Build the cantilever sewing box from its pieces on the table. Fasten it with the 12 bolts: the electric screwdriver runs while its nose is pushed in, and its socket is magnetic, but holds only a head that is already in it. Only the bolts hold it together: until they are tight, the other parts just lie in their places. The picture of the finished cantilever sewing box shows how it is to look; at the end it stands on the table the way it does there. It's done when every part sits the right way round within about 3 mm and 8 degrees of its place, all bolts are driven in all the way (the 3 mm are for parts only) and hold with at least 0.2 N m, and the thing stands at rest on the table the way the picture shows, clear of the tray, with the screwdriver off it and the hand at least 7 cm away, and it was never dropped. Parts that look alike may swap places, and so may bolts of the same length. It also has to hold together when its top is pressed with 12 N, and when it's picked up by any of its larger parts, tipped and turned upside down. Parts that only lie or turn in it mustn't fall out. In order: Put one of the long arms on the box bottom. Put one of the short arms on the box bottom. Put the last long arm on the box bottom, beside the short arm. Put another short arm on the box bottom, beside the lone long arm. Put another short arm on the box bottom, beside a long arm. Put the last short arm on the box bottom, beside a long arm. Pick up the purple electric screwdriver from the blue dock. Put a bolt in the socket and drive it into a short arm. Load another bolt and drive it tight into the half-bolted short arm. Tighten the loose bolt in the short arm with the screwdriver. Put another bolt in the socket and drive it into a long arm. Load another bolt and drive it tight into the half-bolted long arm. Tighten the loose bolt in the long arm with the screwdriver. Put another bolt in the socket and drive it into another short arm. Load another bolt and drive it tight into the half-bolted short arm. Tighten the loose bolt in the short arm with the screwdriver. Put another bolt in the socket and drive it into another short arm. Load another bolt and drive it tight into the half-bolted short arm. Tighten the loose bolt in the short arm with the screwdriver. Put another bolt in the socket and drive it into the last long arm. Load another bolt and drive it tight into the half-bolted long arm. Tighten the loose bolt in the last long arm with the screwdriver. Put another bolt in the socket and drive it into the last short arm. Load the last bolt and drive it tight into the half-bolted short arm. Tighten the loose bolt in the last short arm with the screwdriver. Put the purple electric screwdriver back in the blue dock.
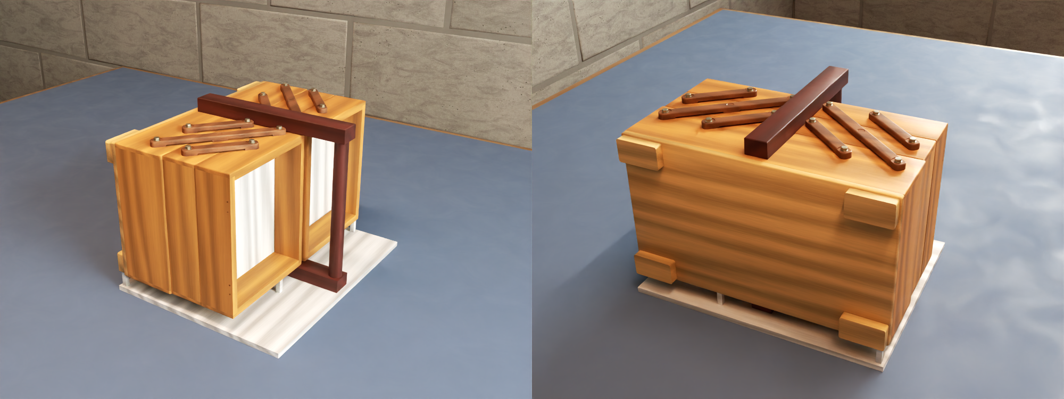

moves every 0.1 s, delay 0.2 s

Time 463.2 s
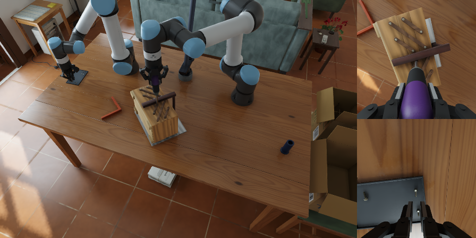C553 R321784546500600500465500406012 L476704456500600500598500518035

L500504500
L500504500
hold
L500504500
hold
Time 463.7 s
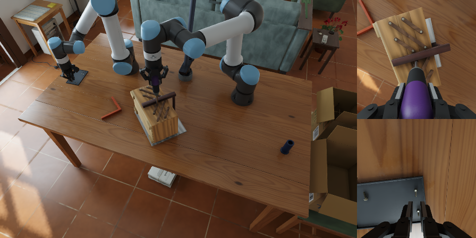C553 R321784546500600500465500406012 L476705456500600500598500518035

L500504500
L500505500
hold
hold
hold
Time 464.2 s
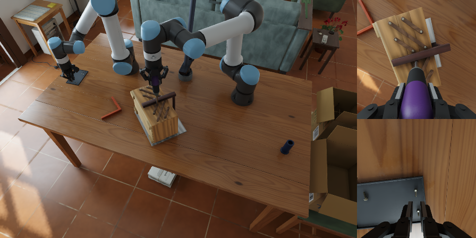C553 R321784546500600500465500406012 L476705456500600500598500518035

hold
hold
hold
L500505500
hold
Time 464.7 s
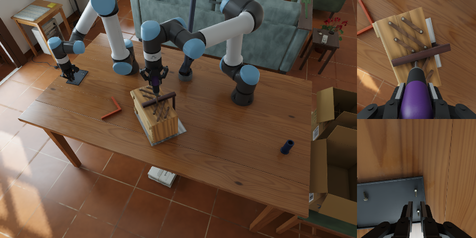C553 R321784546500600500465500406012 L476705456500600500598500518035

hold
hold
hold
hold
hold
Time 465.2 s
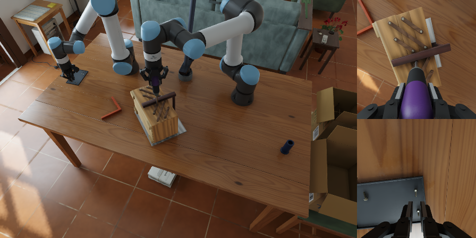C553 R321784546500600500465500406012 L476705456500600500598500518035

hold
L500505500
hold
L500504500
hold
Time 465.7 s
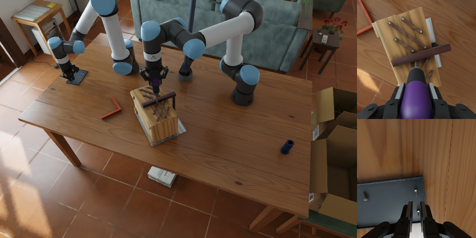C553 R321784546500600500465500406012 L476706456500600500598500518035

hold
hold
hold
hold
hold
